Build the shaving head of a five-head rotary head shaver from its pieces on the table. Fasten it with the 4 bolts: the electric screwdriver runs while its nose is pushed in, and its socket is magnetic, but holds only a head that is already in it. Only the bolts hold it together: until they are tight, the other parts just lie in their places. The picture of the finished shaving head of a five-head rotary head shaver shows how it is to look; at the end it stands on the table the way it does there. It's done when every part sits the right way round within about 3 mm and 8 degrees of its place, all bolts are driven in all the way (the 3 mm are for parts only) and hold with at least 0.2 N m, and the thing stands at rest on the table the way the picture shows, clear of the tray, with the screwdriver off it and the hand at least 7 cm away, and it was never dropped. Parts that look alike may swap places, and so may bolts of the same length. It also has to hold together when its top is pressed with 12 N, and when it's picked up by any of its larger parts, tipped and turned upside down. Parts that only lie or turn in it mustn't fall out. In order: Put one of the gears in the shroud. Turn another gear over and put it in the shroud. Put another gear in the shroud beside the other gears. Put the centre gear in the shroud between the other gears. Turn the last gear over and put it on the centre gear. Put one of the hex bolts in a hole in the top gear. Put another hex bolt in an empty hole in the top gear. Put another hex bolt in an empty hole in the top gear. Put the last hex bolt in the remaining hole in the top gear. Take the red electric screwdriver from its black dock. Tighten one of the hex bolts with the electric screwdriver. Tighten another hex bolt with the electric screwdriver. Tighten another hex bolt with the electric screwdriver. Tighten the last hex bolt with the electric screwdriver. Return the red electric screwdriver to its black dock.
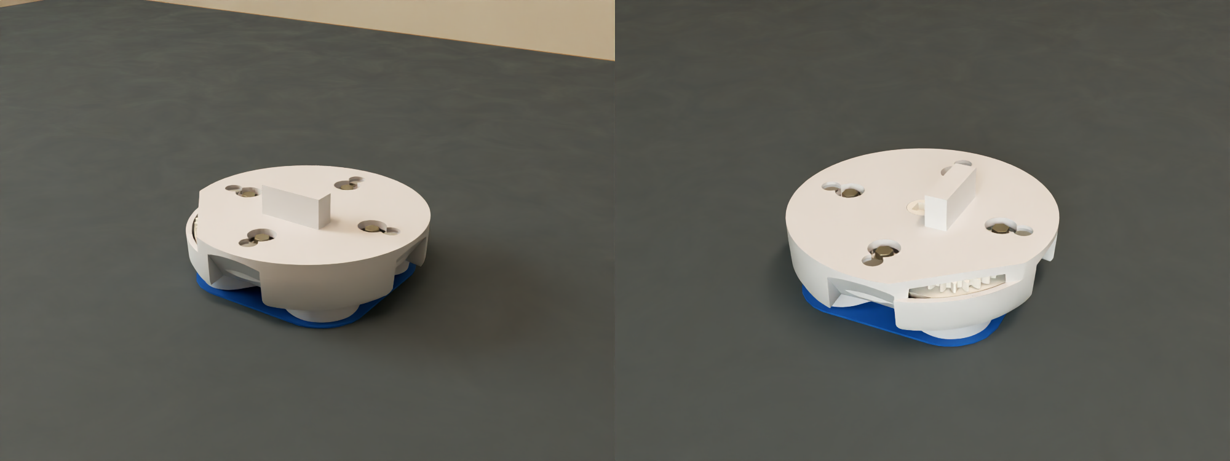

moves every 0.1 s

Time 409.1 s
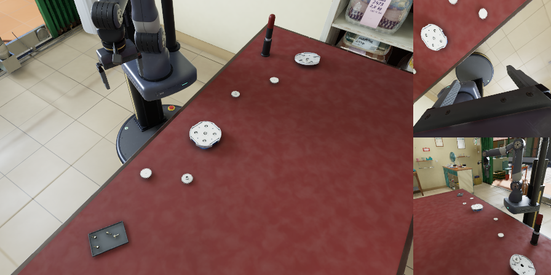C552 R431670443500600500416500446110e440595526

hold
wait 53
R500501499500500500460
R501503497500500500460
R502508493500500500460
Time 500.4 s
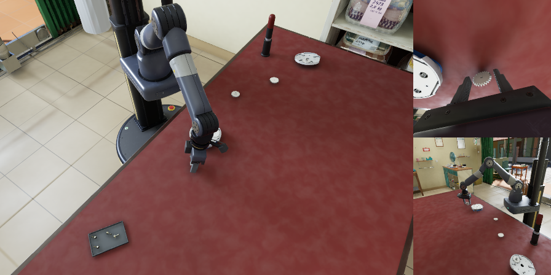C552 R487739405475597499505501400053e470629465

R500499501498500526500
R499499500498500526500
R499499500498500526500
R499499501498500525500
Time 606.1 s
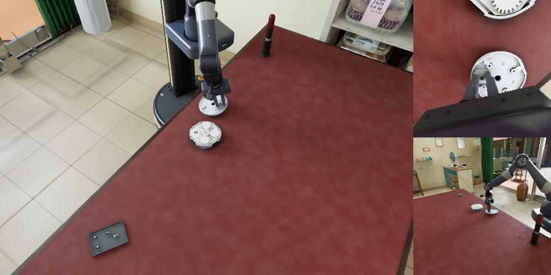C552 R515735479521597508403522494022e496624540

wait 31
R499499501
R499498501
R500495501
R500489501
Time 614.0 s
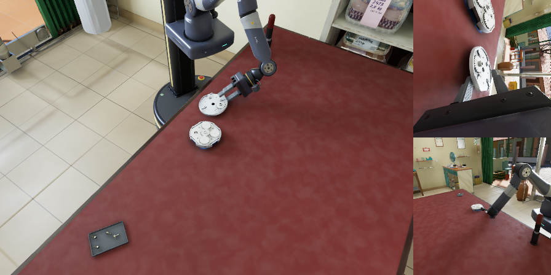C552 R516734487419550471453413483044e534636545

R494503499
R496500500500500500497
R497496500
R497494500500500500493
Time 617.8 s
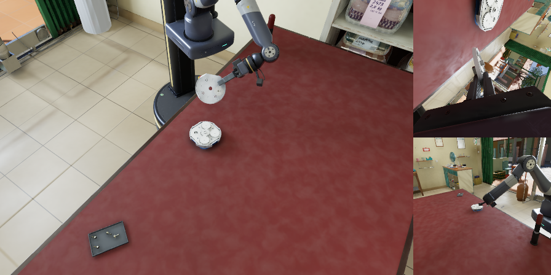C552 R512710485415550482481440422009e527626550

R500497500526490505500
R500497500526490505500
R500498499527489505500
R500498499526489504500
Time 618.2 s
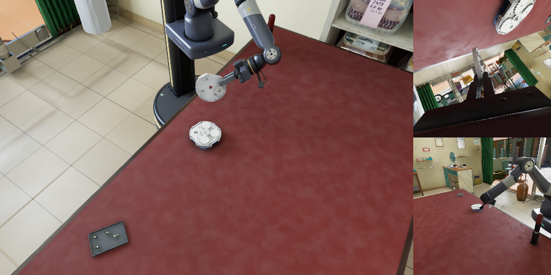C552 R513709484414550489498475403009e527628548

R499499500526490503500
R499499500526490502500
R499499500527490502500
R499500500527490502500
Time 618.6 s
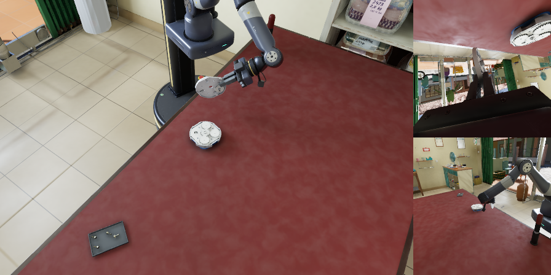C552 R513709484414550497513516402009e527630545

R500501499527489501500
R500501499526489500500
R500501500526490500500
R500501500526490500500
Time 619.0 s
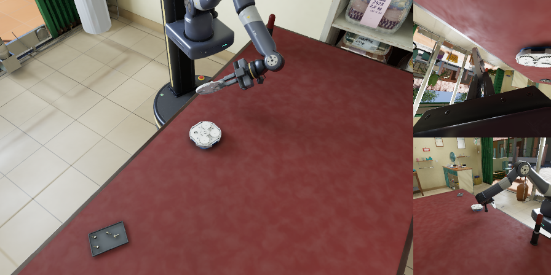C552 R513710484414550504527552419009e528634543

R500502500527490499500
R500503500527490498500
R499505500526490497500
R499507500527489497500
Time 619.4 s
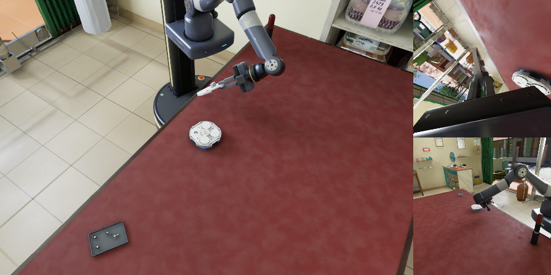C552 R513712483414550511540578452009e528637540

R500512499525490497500
R500517499522491497500
R499521500519493497500
R500522500514495498500
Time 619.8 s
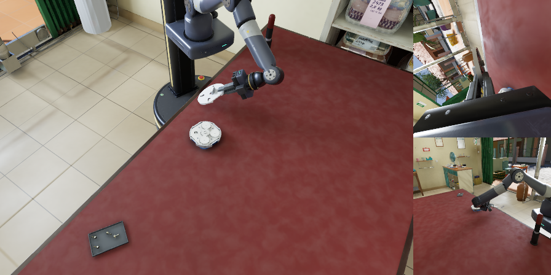C552 R513720483415550517547587484009e529644536

R500520501508496499500
R500517501504498499500
R500512501
R499508500
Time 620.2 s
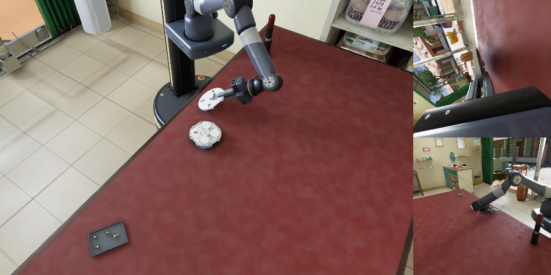C552 R514727483415550518549587490009e530649534

R499504500
R499502501
hold
hold
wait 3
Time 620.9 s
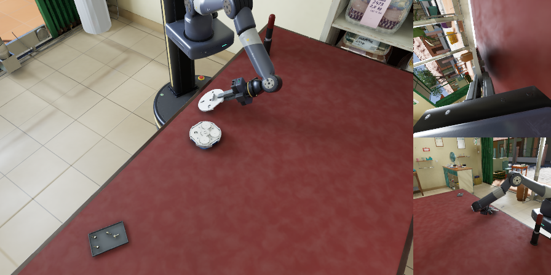C552 R514728483415550518549587490009e530650533

R500500500500500500514
R500501500500500500505
R501501500500500500509
R502502500
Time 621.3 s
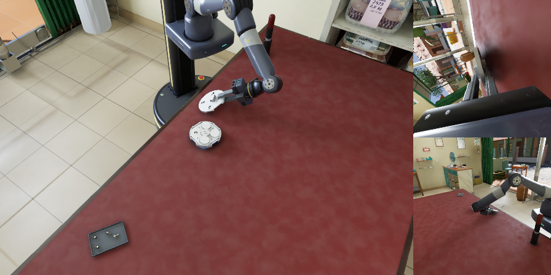C552 R514729483415550518549587490018e530651533

R502504500500500500507
R503505500
R503505501500500500506
R502505501
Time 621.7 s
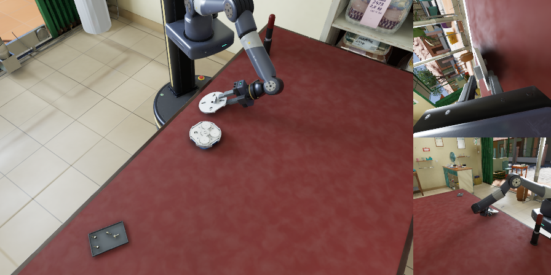C552 R516731483415550518549587490030e531653533

R502505500500500500506
R502506500
R501507500
R501507500
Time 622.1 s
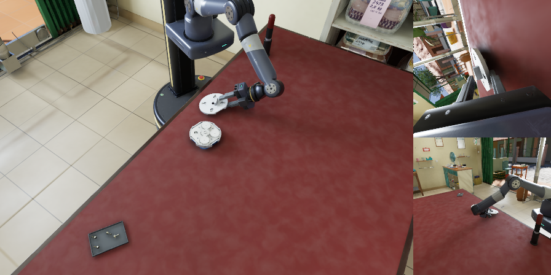C552 R517735482415550518549587490037e532656532

R501506500
R502503500
R502500500
R502499501
